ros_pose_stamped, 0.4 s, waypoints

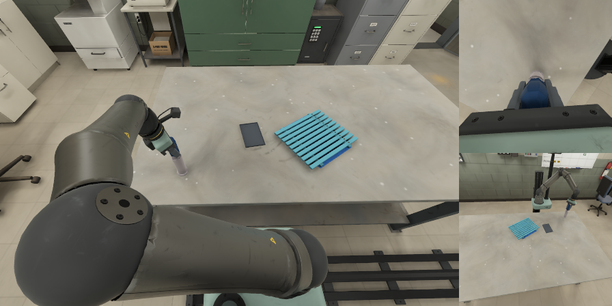R 387 341 153, 15 -21 -97, -83 -56 -1, 33. Base. Camera 5 148 674, 57 -1 -82, -2 -100 0
pose: {position: {x: 0.3871, y: 0.3411, z: 0.1530}, orientation: {x: 0.876, y: -0.465, z: 0.117, w: 0.058}}
gripper: {position: 0.0334}
base: {forward: 0.0000, left: 0.0000, turn_left: 0.000}

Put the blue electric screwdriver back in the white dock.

pose: {position: {x: 0.3862, y: 0.3411, z: 0.1510}, orientation: {x: 0.876, y: -0.464, z: 0.113, w: 0.060}}
gripper: {position: 0.0721}
